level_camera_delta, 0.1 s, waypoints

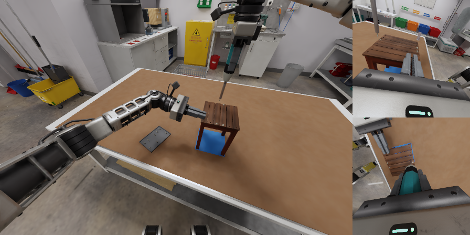R 193 155 425, 0 100 0, 27 0 96, 34. L 105 318 343, 94 16 -29, -29 0 -96, 6. Base. Head 0 44. Camera 530, 0 70 72, 100 0 0

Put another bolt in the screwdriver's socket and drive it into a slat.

R502501502501500501467 L499503499500500502502 B500500500 E499497
